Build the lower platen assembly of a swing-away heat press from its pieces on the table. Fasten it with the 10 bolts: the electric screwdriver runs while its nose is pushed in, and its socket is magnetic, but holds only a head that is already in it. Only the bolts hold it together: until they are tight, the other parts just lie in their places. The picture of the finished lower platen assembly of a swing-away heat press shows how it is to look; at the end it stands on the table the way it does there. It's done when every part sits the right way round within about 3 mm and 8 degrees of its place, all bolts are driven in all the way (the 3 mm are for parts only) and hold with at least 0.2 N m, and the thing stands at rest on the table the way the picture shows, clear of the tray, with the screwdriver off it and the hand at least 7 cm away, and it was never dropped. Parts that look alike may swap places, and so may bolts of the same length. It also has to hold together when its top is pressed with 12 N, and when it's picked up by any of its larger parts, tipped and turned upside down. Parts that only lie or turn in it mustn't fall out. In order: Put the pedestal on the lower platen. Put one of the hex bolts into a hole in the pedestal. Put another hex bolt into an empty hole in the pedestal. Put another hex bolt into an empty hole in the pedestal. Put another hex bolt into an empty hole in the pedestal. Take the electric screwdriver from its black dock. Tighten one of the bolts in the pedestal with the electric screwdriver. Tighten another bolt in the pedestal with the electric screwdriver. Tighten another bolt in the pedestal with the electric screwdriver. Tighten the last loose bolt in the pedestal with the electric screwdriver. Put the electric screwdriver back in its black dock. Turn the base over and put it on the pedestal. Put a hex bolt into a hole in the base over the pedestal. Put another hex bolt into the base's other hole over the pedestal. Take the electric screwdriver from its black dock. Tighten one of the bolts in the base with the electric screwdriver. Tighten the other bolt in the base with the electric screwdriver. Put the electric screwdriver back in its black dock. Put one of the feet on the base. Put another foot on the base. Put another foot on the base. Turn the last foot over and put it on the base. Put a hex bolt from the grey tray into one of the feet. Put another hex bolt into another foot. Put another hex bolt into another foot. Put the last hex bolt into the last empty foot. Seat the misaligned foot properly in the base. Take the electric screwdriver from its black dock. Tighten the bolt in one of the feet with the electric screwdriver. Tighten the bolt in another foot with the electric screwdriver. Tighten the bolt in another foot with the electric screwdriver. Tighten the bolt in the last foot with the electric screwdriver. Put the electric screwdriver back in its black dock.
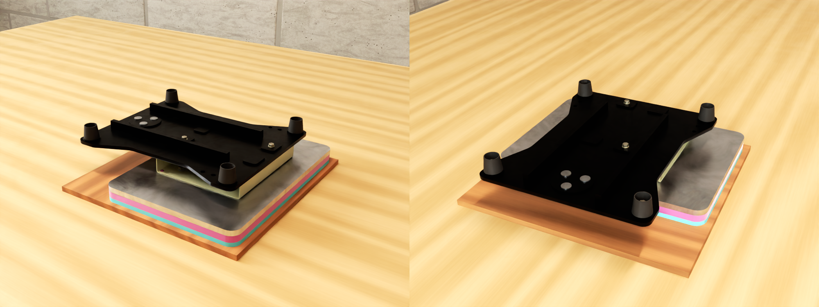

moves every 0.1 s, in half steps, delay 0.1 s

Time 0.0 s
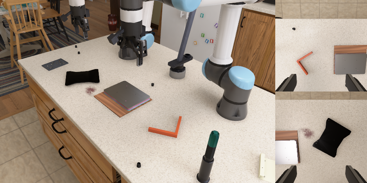C534 R428617549500600500434500575085 L497605453500600500434500576085

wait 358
R499500502500500500496 L503500499
R488508508500502500500 L516506494500498500500
R474518519500504500493 L533514489
R458530532500508500500 L552526481500496500500
R445536541500510500491 L570534476501494498500
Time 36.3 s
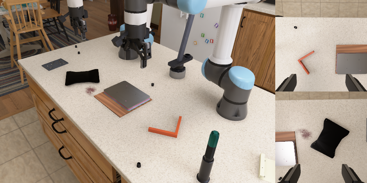C534 R424620552500600500436500577075 L502607451500600500434499575085

R436542546500510500500 L578538471501492498500
R430548550500512500493 L582536468500492500500
R428550549501514503500 L584536469500492500500
R424550549501514503491 L588540469499492497500
R425548550501512503500 L592540470499492497500
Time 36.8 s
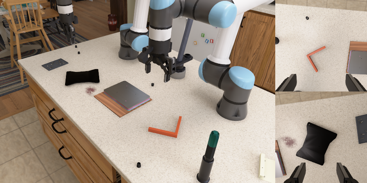C534 R406632566501600500445500584050 L524617442500600502428499570085

R427550551501512503492 L592540470501492498500
R426552553502514501500 L594540469501492498500
R426552553502514501492 L592540469499492497500
R429550552501512503500 L590540470499492497500
R430552554501512503492 L588542469499492497500
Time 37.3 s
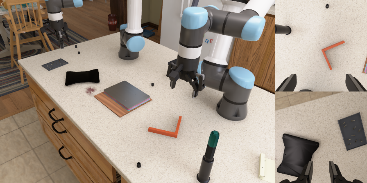C534 R386646580501600500456500590031 L549629433500600502423499564085

R428552556499512502500 L588540469499492497500
R428550554499512502492 L589538471499492497500
R431548548501512503500 L589538471499492497500
R434544545502512501496 L590540470500492496500
R441538540502510501500 L593540467502490496500
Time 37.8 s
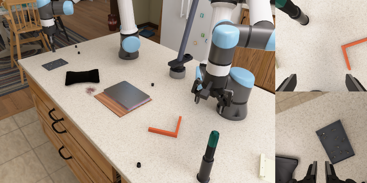C534 R368659595501600500466500594010 L573640425500600503419499558085

R453530532501508503500 L592540464501490498500
R465524524501506503500 L591540466499492497500
R474516519 L592542469499492497500
R486508511500502500500 L591542468499492497500
R496502505500502500503 L589540467500492496500
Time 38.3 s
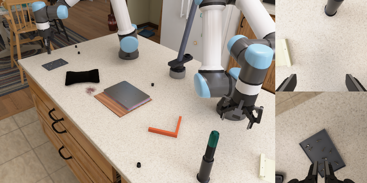C534 R357666602501600500472500596011 L598651415500600504414498551085

R500500500499502502503 L589538467500492496500
R501498498499500502494 L589538467499492497500
R500500500 L586538468501492498500
R500500500 L581536470501492498500
L570532476499494497500
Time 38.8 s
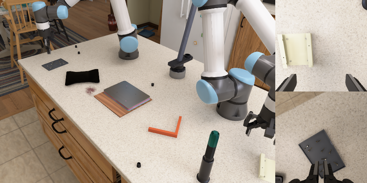C534 R357666603500600500472500596008 L621662407501600505411498545085

L559528480499496497500
L539528486
L518528493499498497500
L505518498
hold
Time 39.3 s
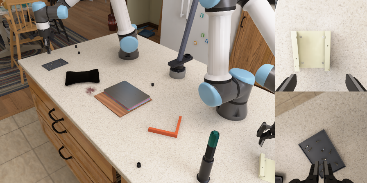C534 R357666603500600500472500596008 L632670403501600505409499542085

hold
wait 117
L500500500500500500475
L494510504503500497500
L485524509509500495460
L482540512511500496460
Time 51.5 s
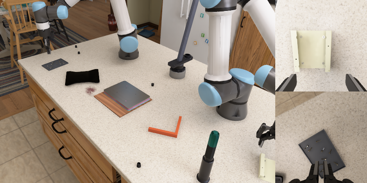C534 R357666603500600500472500596008 L631671403503600506409500542085

L483552514511500496460
L487552510
L494544504503500499467
L500532500501500498500
L500524500
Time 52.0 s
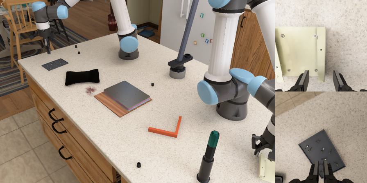C534 R357666603500600500472500596008 L628683406505599513409499542039

L498516499
L501512498
L501508498
hold
L500500500
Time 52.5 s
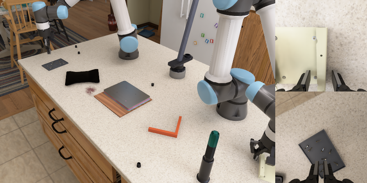C534 R357666603500600500472500596008 L628687406506599513409500542040

hold
hold
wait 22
L500500500500500500460
hold
hold
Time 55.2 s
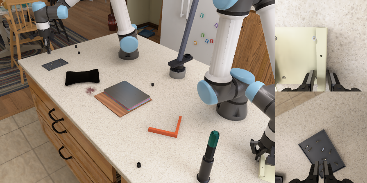C534 R357666603500600500472500596008 L628687406506599513409500542014

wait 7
L500500500
L500486500
L500464500
L497438501
L494420504
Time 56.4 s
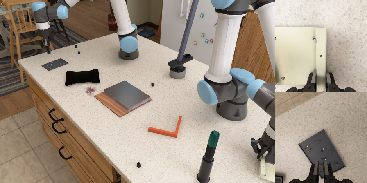C534 R357666603500600500472500596008 L628684406506599513409500542014

L473422517500494500500
L446440538500488500500
L427462551500484500500
L416480557502482501500
L411494559502480501500
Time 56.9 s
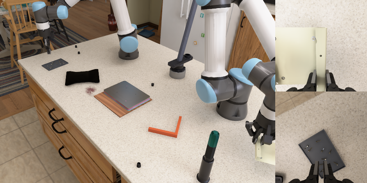C534 R357666603500600500472500596008 L618667413506599512406501535014

L411502559501480503500
L408504560501480503500
L407502562501480503500
L409500563499480502500
L412500560499482502500
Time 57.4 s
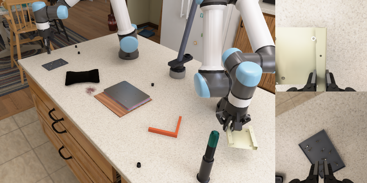C534 R357666603500600500472500596008 L594667430503599514401501517014

L412500562501482503500
L409498563501480503500
L412498562501480503500
L412500562502480501500
L410502561502480501500
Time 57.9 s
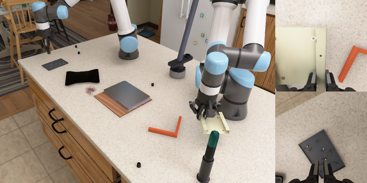C534 R357666603500600500472500596008 L570667446500599514400500498014

L410500561501482503500
L408500560501482503500
L408500560501480503500
L408500560501480503500
L409498563501480503500
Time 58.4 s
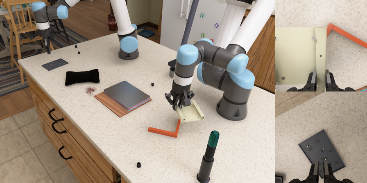C534 R357666603500600500472500596008 L546667463498599514402501480014

L409498563501480503500
L408498560501480503500
L408500560501480503500
L408502560501482503500
L410504561501482503500
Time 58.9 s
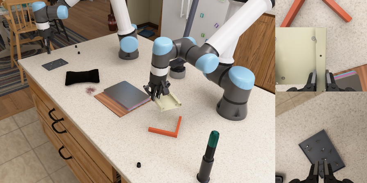C534 R357666603500600500472500596008 L522666480495599513407501462014

L412504562501480503500
L409502563501480503500
L407500562500480500500
L410500561500480500500
L412502562501480503500
